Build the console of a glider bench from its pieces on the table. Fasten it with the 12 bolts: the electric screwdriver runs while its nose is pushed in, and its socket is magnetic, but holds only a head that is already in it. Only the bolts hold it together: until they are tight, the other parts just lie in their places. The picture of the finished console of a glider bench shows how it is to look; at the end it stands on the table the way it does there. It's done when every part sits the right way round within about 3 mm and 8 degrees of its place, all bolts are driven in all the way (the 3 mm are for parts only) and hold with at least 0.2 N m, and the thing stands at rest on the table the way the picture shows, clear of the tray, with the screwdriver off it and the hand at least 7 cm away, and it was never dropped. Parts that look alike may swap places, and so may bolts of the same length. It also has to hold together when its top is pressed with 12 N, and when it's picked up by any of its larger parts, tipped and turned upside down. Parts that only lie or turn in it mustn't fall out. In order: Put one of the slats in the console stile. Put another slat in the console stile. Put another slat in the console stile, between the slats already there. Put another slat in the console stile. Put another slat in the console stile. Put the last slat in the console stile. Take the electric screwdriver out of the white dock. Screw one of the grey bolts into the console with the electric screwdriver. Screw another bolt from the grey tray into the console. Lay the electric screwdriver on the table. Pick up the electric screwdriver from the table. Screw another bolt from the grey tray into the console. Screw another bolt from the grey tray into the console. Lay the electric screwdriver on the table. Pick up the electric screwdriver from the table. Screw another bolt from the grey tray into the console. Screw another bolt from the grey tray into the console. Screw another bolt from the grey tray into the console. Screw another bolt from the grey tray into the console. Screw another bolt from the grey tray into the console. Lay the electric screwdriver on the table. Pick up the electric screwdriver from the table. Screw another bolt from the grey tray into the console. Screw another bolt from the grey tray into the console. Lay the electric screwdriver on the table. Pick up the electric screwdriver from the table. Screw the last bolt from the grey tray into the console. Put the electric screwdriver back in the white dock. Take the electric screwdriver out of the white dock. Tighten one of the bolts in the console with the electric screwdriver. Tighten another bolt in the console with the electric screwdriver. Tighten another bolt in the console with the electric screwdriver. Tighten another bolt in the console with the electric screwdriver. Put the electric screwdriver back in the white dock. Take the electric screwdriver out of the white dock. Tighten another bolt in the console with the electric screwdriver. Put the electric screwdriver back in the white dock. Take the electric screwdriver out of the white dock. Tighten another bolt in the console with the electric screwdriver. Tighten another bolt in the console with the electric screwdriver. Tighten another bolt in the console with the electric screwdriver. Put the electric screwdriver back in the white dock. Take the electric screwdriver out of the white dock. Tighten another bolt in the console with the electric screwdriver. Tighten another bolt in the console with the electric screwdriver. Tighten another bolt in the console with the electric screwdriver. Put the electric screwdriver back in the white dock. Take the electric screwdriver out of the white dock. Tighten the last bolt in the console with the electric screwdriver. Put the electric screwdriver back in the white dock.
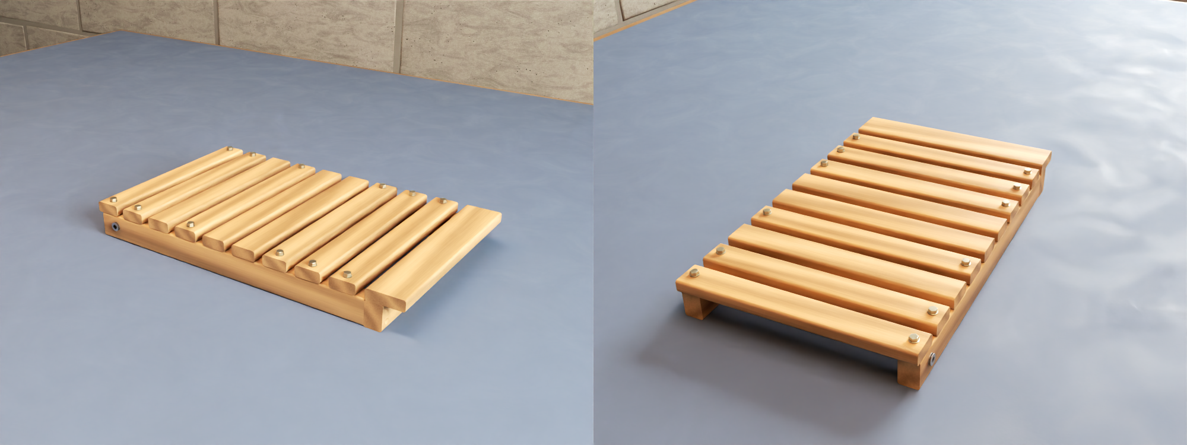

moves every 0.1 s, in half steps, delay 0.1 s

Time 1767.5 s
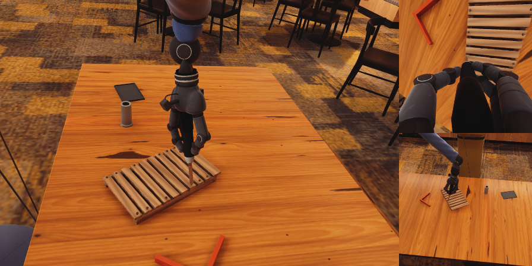C536 R510636424510598485436518575016t500481675i515523678m485517676e486489350

R526496463527500523500
R520494474520500517500
R506500493510500509500m500489496
R498498505
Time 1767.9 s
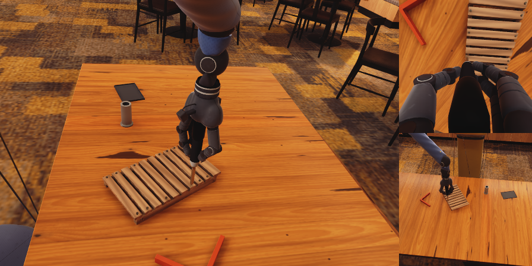C536 R514636419497600500435498576016t500481675i515523677m485516676e483492334

hold
hold
hold
hold
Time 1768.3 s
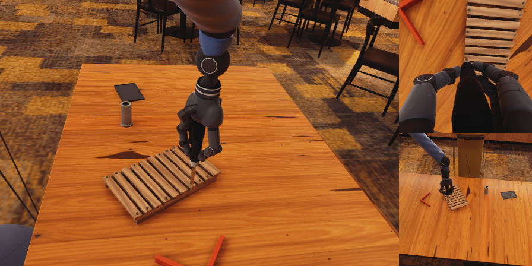C536 R514636419497600500435498576016t500481675i515523678m485517676e483492334

hold
hold
hold
hold
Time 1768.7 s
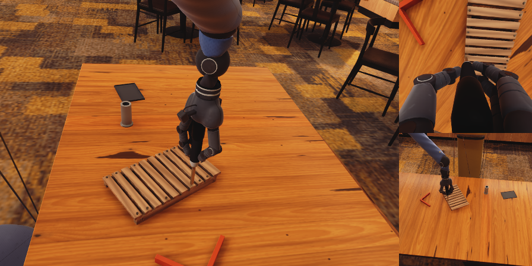C536 R514636419497600500435498576016t500481675i515523678m485517676e483492334

hold
hold
hold
hold
hold
hold
hold
hold
hold
hold
hold
hold
hold
hold
Ri500481492
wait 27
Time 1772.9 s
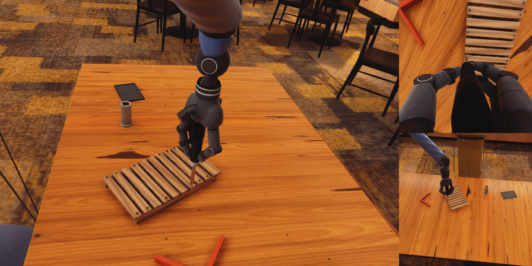C536 R514636419497600500435498576016t500481675i515523677m485517676e483492334

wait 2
R496500502
R498514501
R498524501
R496520502
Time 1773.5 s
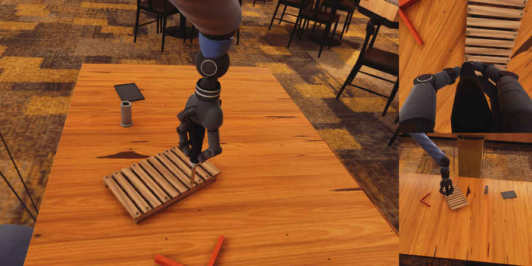C536 R514637419497600500435498576016t500481675i515523677m485516676e483493334

R496518500i500483495m500488496
R496518500
hold
R496518500
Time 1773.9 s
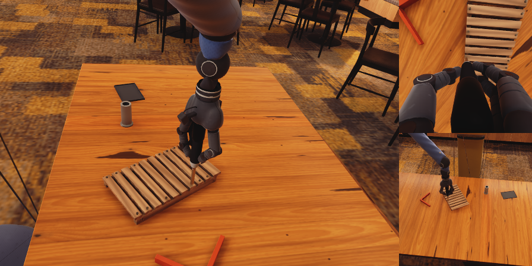C536 R514638419497600500435498576016t500481675i515523677m485516676e483493335

hold
R494518501
hold
R496518500
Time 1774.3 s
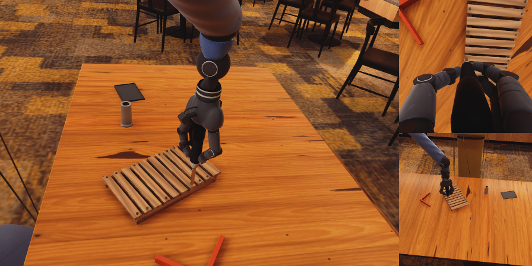C536 R514638420497600500435498576016t500481675i515523677m485516676e483494335

hold
hold
hold
hold
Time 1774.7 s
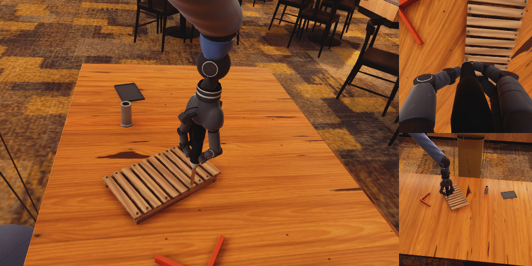C536 R514638420497600500435498576016t500481675i515523677m485516676e483494335

hold
R494518501
R494520501
R496522500
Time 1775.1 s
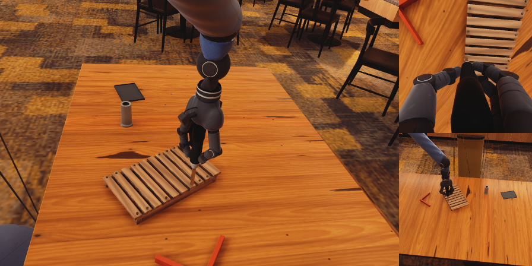C536 R514638420497600500435498576016t500481675i515523677m485516676e483494335

hold
R495522498
R495524498
hold
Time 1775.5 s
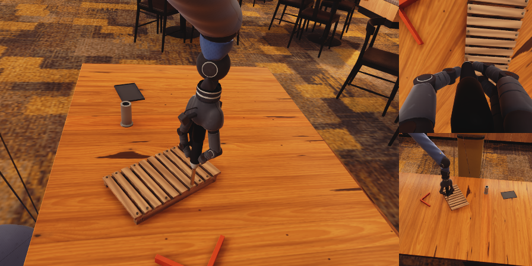C536 R515638420497600500435498576016t500482675i515523677m485516676e483494335

hold
R494524501
hold
hold
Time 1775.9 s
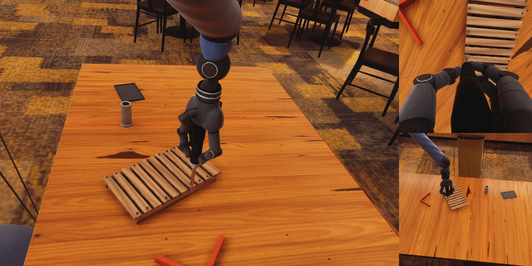C536 R514638420497600499435498576016t500481675i515523677m485516676e483494335

hold
R495524498
hold
hold
